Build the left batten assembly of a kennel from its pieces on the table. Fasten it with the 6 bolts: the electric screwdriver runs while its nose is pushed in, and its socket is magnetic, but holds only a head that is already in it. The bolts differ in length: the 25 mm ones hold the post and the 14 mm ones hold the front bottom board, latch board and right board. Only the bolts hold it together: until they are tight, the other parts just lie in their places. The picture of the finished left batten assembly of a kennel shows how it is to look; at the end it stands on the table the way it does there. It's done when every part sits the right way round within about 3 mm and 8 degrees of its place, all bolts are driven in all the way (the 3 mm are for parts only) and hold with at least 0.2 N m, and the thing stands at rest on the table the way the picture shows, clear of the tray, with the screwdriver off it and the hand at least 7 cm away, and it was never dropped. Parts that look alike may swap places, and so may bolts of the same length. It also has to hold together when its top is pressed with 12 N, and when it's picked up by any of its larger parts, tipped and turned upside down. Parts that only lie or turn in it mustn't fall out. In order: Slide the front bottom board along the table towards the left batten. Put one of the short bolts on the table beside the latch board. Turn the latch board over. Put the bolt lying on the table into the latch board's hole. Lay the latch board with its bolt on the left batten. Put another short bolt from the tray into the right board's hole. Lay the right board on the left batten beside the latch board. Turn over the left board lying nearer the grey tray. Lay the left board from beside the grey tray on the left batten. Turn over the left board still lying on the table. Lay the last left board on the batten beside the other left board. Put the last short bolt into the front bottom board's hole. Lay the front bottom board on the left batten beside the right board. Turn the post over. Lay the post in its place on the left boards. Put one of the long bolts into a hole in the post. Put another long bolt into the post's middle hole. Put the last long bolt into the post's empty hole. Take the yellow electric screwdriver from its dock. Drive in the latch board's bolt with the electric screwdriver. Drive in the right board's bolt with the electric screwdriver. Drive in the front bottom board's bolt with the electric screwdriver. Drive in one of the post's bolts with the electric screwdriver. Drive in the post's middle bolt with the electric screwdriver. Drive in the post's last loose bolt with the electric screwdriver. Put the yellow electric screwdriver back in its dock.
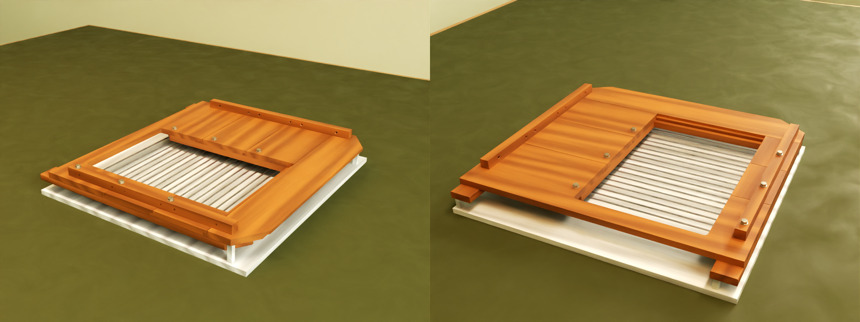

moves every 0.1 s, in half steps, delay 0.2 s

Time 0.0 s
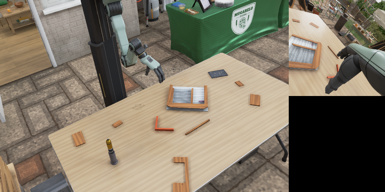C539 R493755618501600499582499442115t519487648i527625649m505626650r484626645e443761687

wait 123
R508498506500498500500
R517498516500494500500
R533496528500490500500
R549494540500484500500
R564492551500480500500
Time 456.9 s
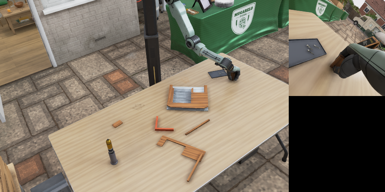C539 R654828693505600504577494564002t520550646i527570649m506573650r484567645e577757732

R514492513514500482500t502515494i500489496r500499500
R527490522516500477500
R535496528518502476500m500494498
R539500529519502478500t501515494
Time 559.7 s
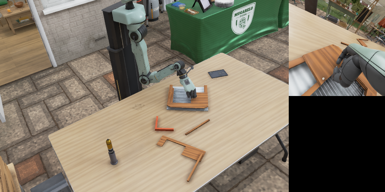C539 R564819636516599506532501405005t522539629i524574631m508553589r487549579e474809690

R555494580502478499500
R555496580502478499500
R556498582502480499500
R555500584502480499500
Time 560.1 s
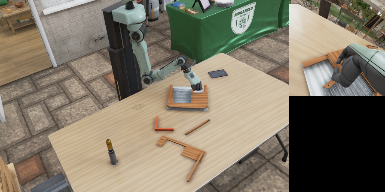C539 R574817652514599509545501411005t522539629i524574631m508553589r487549579e479808690

R555500584502478499500
R554502583502478499500
R555502580502478499500
R554504581502478499500
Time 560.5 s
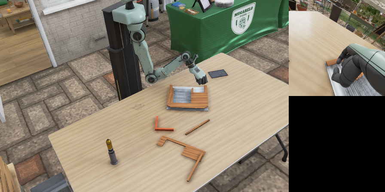C539 R586817671513599511559501419005t522539629i524574631m508553589r487549579e486807692

R554506581502478499500
R554510581502478499500
R553512579502480499500
R552516577502480499500
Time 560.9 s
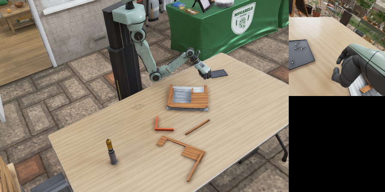C539 R598818689510599513571502430005t522539629i524574631m508553589r487549579e495805695

R552518577501480498500
R546522568501482498500
R536526556502484499500
R526528541502488499500
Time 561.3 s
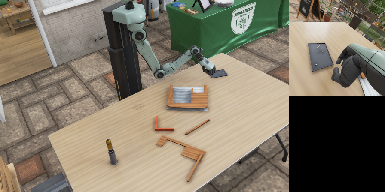C539 R611821709507599515583502444005t522539629i524574631m508553589r487549579e503803700

R517528524501494498500
R509524510501498498500
R503518503
R500510500
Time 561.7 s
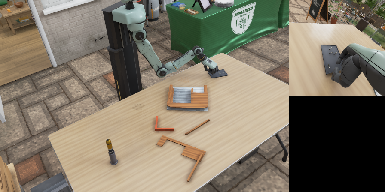C539 R617827719506599516587503451005t522539629i524574631m508553589r487549579e506801702

hold
R499500498
hold
hold
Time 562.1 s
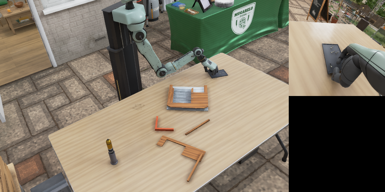C539 R617830720506598516587503451005t522539629i524574631m508553589r487549579e506801702

R500500500
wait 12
R501500502
R504502505
R508504512
R512506520500498500500
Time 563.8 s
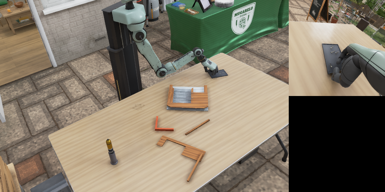C539 R617830720506598516587502451005t522539629i524574631m508553589r487549579e506801702

R512508522
R509510516
R505510511
R502508506
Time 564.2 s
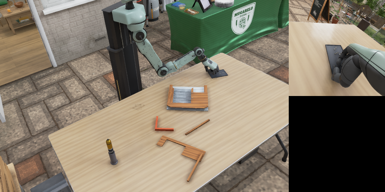C539 R620832724506598516588503452005t522539629i524574631m508553589r487549579e508800704

R500508500
hold
hold
Rt500499501
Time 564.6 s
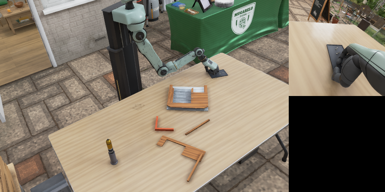C539 R620833725506598516588502452005t522540628i524574631m508553589r487549579e508800704

hold
Rt500498501
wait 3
Rt500499501i500499500
Rt500503501i500496500
Rt500504501i500495500
Ri500495500
Rt500503501i501495500
Ri501495500
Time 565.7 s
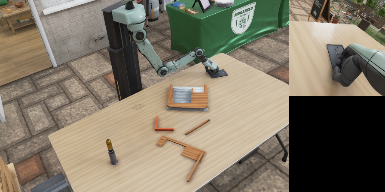C539 R620833725506598517588502452001t522542628i524571631m508553589r487549579e508800704

Rt500503500i501495500
Rt500503500
Rt500504500i500498500
Rt500504500
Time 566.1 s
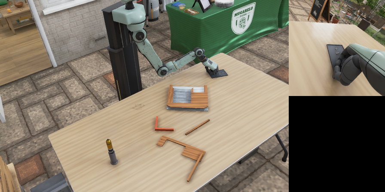C539 R620833725506598517588502452000t522545628i525564631m508553589r487549579e508800704

Rt500499500
R498504501t500500499i500498499m500500498r500500498
Rm500500497r500500497
Rt500501499i500498499m500500496r500500497
